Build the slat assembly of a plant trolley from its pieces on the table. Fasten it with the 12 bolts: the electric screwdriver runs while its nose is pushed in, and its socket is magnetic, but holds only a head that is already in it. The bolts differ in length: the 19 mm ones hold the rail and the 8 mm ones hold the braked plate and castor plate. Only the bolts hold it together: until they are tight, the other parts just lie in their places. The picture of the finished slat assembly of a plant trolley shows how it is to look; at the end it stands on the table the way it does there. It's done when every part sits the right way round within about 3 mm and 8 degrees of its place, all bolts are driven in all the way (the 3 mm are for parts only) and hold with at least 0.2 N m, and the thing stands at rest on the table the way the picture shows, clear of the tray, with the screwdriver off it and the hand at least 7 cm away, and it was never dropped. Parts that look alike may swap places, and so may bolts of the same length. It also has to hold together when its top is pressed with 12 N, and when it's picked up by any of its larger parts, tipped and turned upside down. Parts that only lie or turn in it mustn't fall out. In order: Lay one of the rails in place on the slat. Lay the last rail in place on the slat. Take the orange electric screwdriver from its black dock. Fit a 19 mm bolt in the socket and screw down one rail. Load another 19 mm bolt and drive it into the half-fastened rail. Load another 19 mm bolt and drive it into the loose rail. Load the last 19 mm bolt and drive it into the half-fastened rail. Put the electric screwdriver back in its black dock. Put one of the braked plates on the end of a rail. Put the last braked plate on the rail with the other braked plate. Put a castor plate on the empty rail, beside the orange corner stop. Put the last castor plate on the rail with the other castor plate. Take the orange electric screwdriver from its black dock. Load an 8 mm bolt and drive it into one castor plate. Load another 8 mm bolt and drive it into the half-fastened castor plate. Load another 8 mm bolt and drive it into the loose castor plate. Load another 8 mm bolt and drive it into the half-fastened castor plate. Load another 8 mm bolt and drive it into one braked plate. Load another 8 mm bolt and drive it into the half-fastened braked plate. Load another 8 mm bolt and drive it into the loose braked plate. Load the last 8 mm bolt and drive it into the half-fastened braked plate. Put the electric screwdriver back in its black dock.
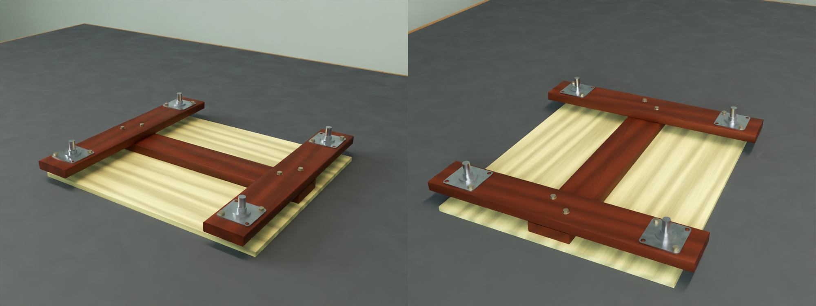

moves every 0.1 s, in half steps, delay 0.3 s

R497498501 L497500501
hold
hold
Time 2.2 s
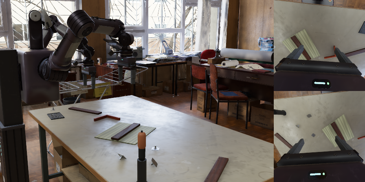C512 R485568633500600500445500584110e439494573 L425589708500600500445500584110e363493747

hold
L496498500
R496498500
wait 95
E513497
E538492
E571485
E602479
E625474
E634473
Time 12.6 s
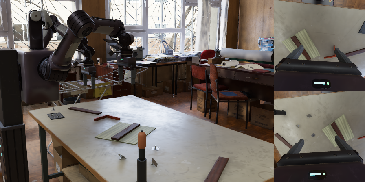C512 R485568633500600500445500584110e439494573 L425589708500600500445500584110e363493747

E630474
E611477
E581483
E546490
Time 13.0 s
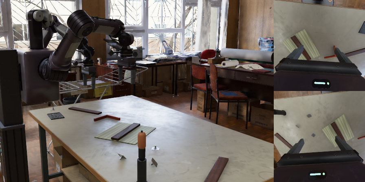C512 R485568633500600500445500584110e439494573 L425589708500600500445500584110e363493747

hold
hold
hold
hold
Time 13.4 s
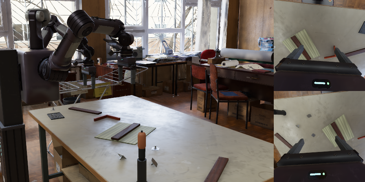C512 R485568633500600500445500584110e439494573 L425589708500600500445500584110e363493747

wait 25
E489500
E467500
E438500
E409500
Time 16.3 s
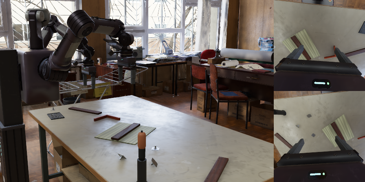C512 R485568633500600500445500584110e439494573 L425589708500600500445500584110e363493747

E383500
E362500
E348500
E340500
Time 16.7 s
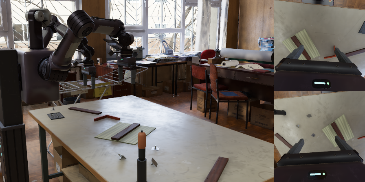C512 R485568633500600500445500584110e439494573 L425589708500600500445500584110e363493747

E341500
E350500
E366500
E388500
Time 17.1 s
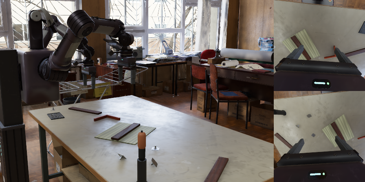C512 R485568633500600500445500584110e439494573 L425589708500600500445500584110e363493747

E416500
E448500
hold
hold
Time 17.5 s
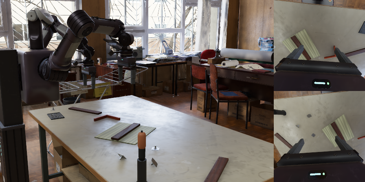C512 R485568633500600500445500584110e439494573 L425589708500600500445500584110e363493747

hold
hold
hold
hold
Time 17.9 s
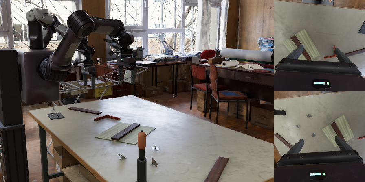C512 R485568633500600500445500584110e439494573 L425589708500600500445500584110e363493747

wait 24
E511502
E537506
E570512
E601517
E620520
E625521
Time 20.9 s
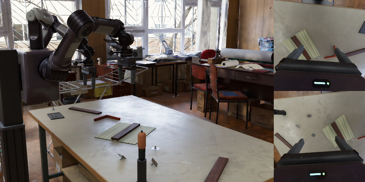C512 R485568633500600500445500584110e439494573 L425589708500600500445500584110e363493747

E613519
E586514
E551508
hold
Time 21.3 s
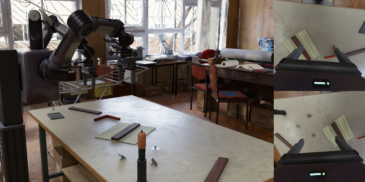C512 R485568633500600500445500584110e439494573 L425589708500600500445500584110e363493747

hold
hold
hold
hold
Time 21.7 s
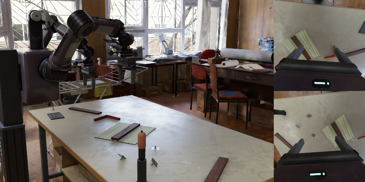C512 R485568633500600500445500584110e439494573 L425589708500600500445500584110e363493747

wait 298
L496500502500496500494
L496504509500488500500
L491510521500474500500
L489520536500454500504
L485528548501436498500
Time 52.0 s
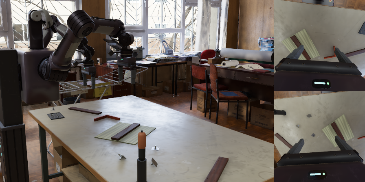C512 R485568633500600500445500584110e439494573 L425589708500600500444500583110e363493747

L483532558501422498500
L481536566500416500500
L479538568500414500500e476532537
L481538566501412498500
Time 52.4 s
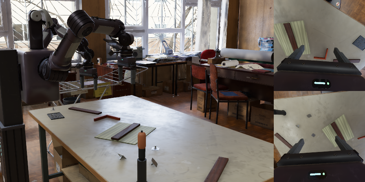C512 R485568633500600500445500584110e439494573 L423594717500600500415500553104e361497752

L480536563501412498500
L478536562501412498500
L478536562500414500500
L480536563500414500500e477532523
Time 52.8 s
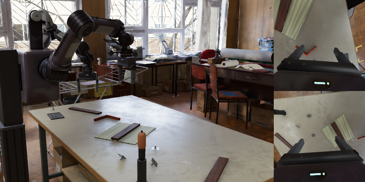C512 R485568633500600500445500584110e439494573 L419603732500600500401500488104e356505761

L482536564503412499500e477544528
L483536566503412499500
L483536566500414500500
L483536566500414500500
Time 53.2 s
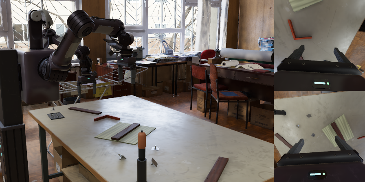C512 R485567634500600500445500584110e439494573 L415611747500600500430500428104e349513767

L482538564501412498500
L482538564501412498500
L483536566502414501500
L483536566502414501500e496522507
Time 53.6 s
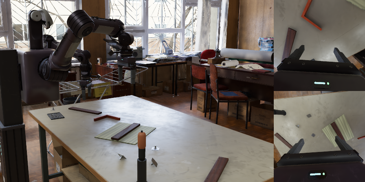C512 R485568634500600500445500584110e439494573 L411620762500600500492500400104e344523773

L482538564501412498500
L480536563501412498500e487540508
L480534563500414500500
L480534563500414500500
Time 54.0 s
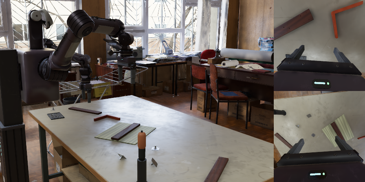C512 R485567634500600500445500584110e439494573 L408628775499600500549501413104e340530775

L483534563503414499500
L481534562503412499500
L483532563500412500500
L482530564500414500500
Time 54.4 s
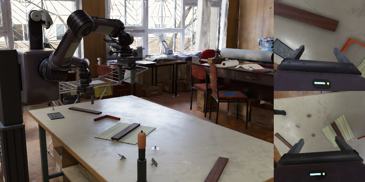C512 R485567634500600500445500584110e439494573 L403637792499600500596501472104e337538776

L483532566503414499500e523520501
L483534563502416501500
L488530554500424500500
L489526546501436498500
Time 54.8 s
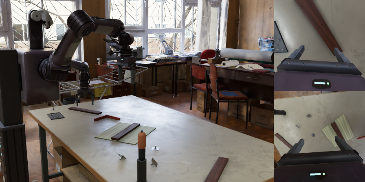C512 R485567634500600500445500584110e439494573 L399645806499600499592501539104e339543777

L492518531503456499500
L493510517502474501500
L497502505500488500500
hold
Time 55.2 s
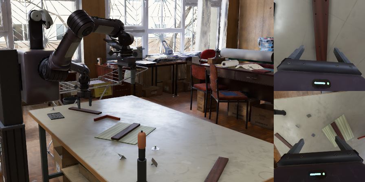C512 R485567634500600500445500584110e439494573 L397652818500600499559501581104e344549777

hold
hold
hold
hold
hold
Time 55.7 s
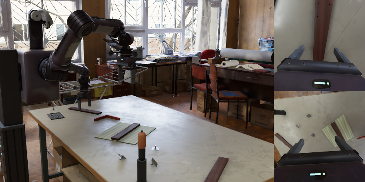C512 R485567634500600500445500584110e439494573 L396653820500600499552501585104e345550777

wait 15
L498500499
L498506499
L498512499
L496518499
L496520499
L497518501
L498510499
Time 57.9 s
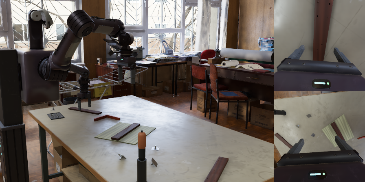C512 R485567634500600500445500584110e439494573 L396655820500600499552501585104e346551777

L499502497
hold
hold
hold
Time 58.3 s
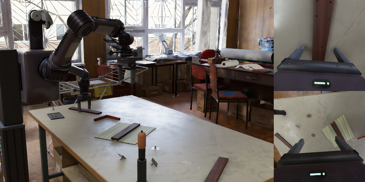C512 R485567634500600500445500584110e439494573 L396659820500600499552501585104e347553777

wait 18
L499498497501500498460
L499498497501500498460
L498498499500500500460
hold
L499498497502500501460
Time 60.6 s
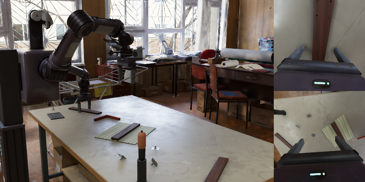C512 R485567634500600500445500584110e439494573 L396659820500600499552500585104e347553777

L499498497502500501460
L498498496500500500460
L498498496500500500460
L498498499500500500460
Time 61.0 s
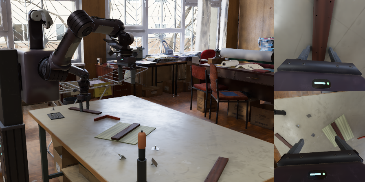C512 R485567634500600500445500584110e439494573 L396659820500600500552500585064e347553777

L498498499500500500490
L499498497500500500490
L499498497500500500490
hold
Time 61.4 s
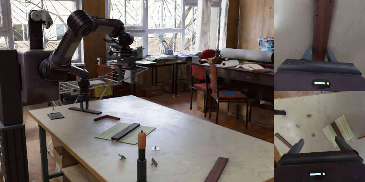C512 R485567634500600500445500584110e439494573 L396659820500600500552500585048e347553777

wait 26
L499494497
L499488497
L499476497501502498500
L500460493499502497500
L502444482492506495500e484472502
Re504500505 L506436468485514490500
L516432451479524481500e470476502
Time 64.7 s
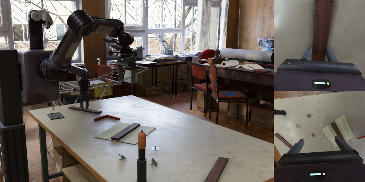C512 R485567634500600500445500584110e439494573 L396657820500600500553500585048e346552777

L526434431473532472500
L525442418468536469500
L529436416468538465500
L528436413469538460500
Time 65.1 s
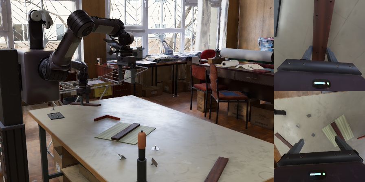C512 R485567634500600500445500584110e439494573 L399643814508599489562503578048e339545777

L530436414469536456500
L531434413470534454500
L529432412474532452500
L528432413476528449500
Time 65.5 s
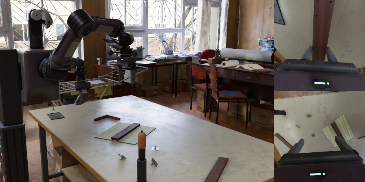C512 R485567634500600500445500584110e439494573 L405630796526589462582500557048e330545777

L529432416476526446500
L529432419477524444500
L531434420480520444500
L528434420481516442500
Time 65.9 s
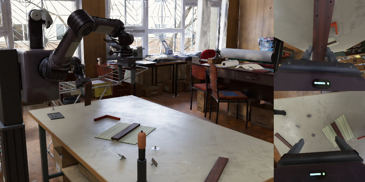C512 R485567634500600500445500584110e439494573 L411615777543566438590477537048e322546775

L525434421479512441500
L523432422480510439500
L522428423480506439500
L520428422480500439500
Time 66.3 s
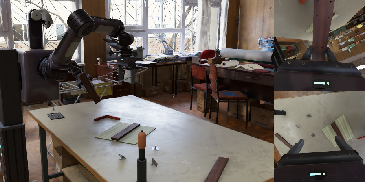C512 R485567634500600500445500584110e439494573 L418601759553534422579445529048e314550773

L519430419481496437500
L518434426482494443500e532530509
L517440437482494450500
L514452454487494461500
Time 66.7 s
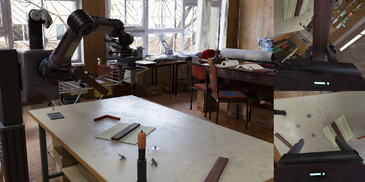C512 R485567634500600500445500584110e440494573 L423588745555502417553422534048e310554771

L508470469490496475500
L504484483494498487500
L500494493
hold
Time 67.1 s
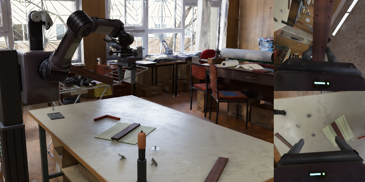C512 R485567634500600500445500584110e439495573 L428573729552467421514412546048e317560773

hold
hold
hold
hold
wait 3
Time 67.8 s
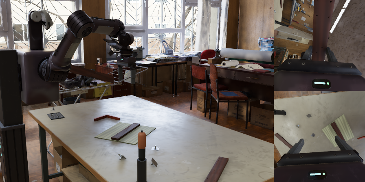C512 R485567634500600500445500584110e439495573 L428571727551463422509413548048e319561773

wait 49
B500499492
B499497478
B499495461
B498493448
B498491439
B498491435
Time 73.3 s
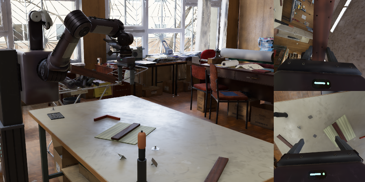C512 R485567630500600500448500585110e437495570 L431572725548462421510413548048e323561774

B498491435
B498492440
B498493450
B498495463
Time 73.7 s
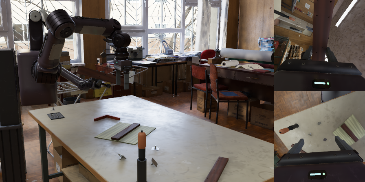C512 R481568602500600500464500593110e423495553 L445571706533463413519413545048e348561774

B499497478
hold
hold
hold
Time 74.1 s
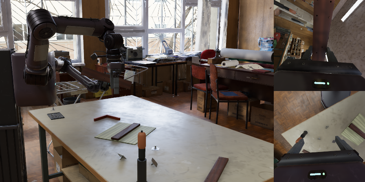C512 R473568578500600501480499598110e409495540 L455571686518463409526413541048e369561770

hold
hold
hold
hold
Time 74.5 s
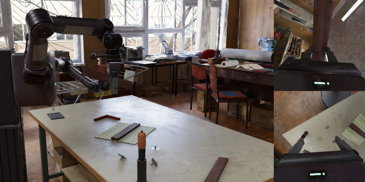C512 R473567579500600500480500598110e407495540 L455572687518462409526413541048e371561770

hold
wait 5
L500504500503502505500
L505512505508502512500
L513528509515504525500
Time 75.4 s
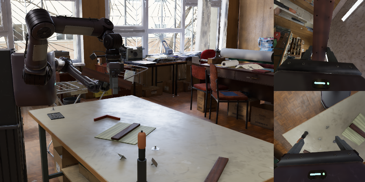C512 R473567578500600500480500598110e407495540 L455571686518463409526413541048e371561770

L520544512525508540500
L527556518533508551500
L532566523537506560500
L536570525538502563500
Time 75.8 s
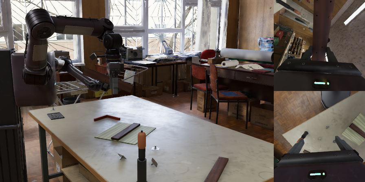C512 R473567578500600500480500598110e407495540 L457575687520470407537414535048e370560770

L534570525538496565500
L533570527540490563500
L533570531540486563500
L531570531541480561500e560472487
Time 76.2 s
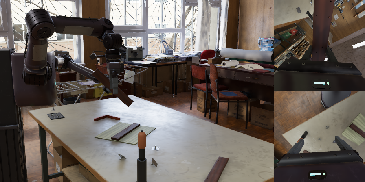C512 R473567578500600500480500598110e407495540 L464589692521505402573432512048e371555771

Re504500503 L531568529539476559500
L531566531540470555500e567476479
Re503502507 L530564533542466553500
L532562533543462549500e574476466
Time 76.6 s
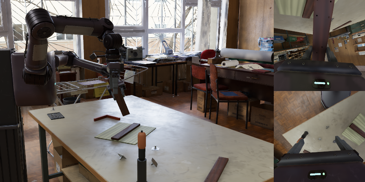C512 R473567578500600500480500598110e408494539 L472605699519543412596472507048e381550769

L534566533542458545500
L538558534543454539500
L534564533544452537500
L532562535545450531500
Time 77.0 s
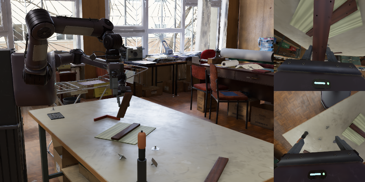C512 R473568578500600500480500598110e407495540 L479621706514575436595508530048e396546764

L529560536546448525500
L526556532543452519500
L521556527536460513500
L513552519525470509500
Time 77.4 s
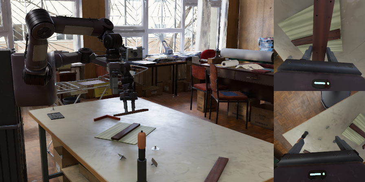C512 R473567578500600500480500598110e407495540 L488634715507595469573516567048e413544752

L504544509513484505500
L499532506506494501500e518516471
Re507498504 L498520502502498500500
L498510500e506508489
